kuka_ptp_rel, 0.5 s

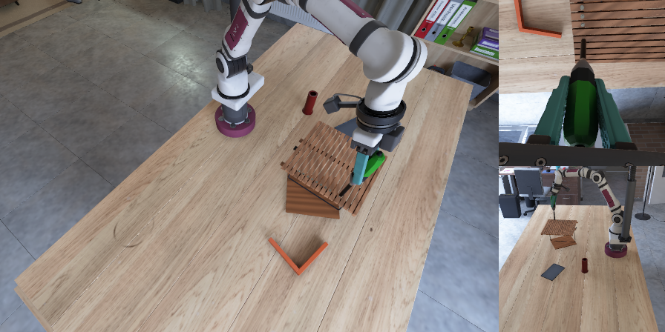R joints 20 26 71 -18 77 -33, 485 -164 308, 29 -5 -95, 18 98 1, 31. Camera 410 -489 725, -28 41 -87, 82 57 0

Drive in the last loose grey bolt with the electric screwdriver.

PTP_REL {A1 0.05, A2 0.06, A3 0.44, A4 0.24, A5 -0.61, A6 0.13}
GRIP(0.2)
